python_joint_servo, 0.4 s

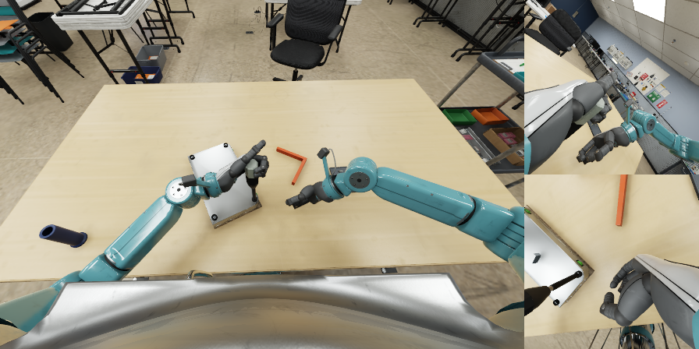R joints 40 50 -65 114 76 -56 113, 344 -75 857, -29 91 -30, 31 -21 -93, 4, tips 18 34 106, 18 61 108, 7 43 74. L joints 12 25 -35 109 106 -33 14, 368 -33 990, -33 -94 6, -94 33 1, 0, tips 67 -94 80, 21 -44 79, 5 -42 77. Torso joints 327. Base. Head -1 58. Camera 130 -2 1368, 53 -1 -84, -2 -100 0
right.servo_j([0.694, 0.876, -1.128, 1.986, 1.334, -0.975, 1.969])
right.gripper.move(0.004)
right.move_thumb(0.018, 0.034, 0.106)
right.move_index(0.018, 0.061, 0.108)
right.move_middle(0.007, 0.043, 0.074)
left.servo_j([0.218, 0.443, -0.617, 1.906, 1.851, -0.575, 0.244])
left.gripper.move(0.000)
left.move_thumb(0.067, -0.094, 0.080)
left.move_index(0.021, -0.044, 0.079)
left.move_middle(0.005, -0.042, 0.077)
torso.move(0.327)
base.move(0.000, 0.000, 0.000)
head.move(-0.022, 1.007)

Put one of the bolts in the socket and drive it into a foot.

right.servo_j([0.695, 0.876, -1.128, 1.985, 1.335, -0.975, 1.969])
right.move_thumb(0.017, 0.033, 0.106)
left.servo_j([0.209, 0.430, -0.609, 1.888, 1.869, -0.588, 0.218])
left.move_thumb(0.065, -0.095, 0.080)
left.move_index(0.022, -0.045, 0.074)
left.move_middle(0.006, -0.043, 0.071)
